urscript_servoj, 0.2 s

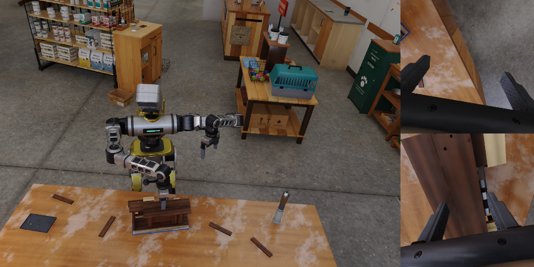R joints 97 1 -91 57 -84 93 147, 524 18 176, 0 -1 -100, -100 1 0, 60. L joints 123 74 -88 123 -62 113 -85, 299 301 300, 0 1 -100, -65 76 1, 110. Torso joints 339. Base. Camera 1526 -78 1346, -79 20 -58, 20 98 8
servoj([1.6894, 0.0197, -1.5867, 0.9923, -1.4655, 1.6306, 2.5590]) # right
rq_move(116) # right
servoj([2.1525, 1.2924, -1.5371, 2.1418, -1.0881, 1.9694, -1.4887]) # left
rq_move(0) # left
set_torso([0.339])
set_base([0.000, 0.000, 0.0000])

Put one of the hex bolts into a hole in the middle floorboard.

servoj([1.7214, 0.0629, -1.5843, 1.0512, -1.4685, 1.6553, 2.5206]) # right
servoj([2.1527, 1.2912, -1.5372, 2.1423, -1.0877, 1.9690, -1.4872]) # left
set_base([0.000, 0.000, -0.0003])
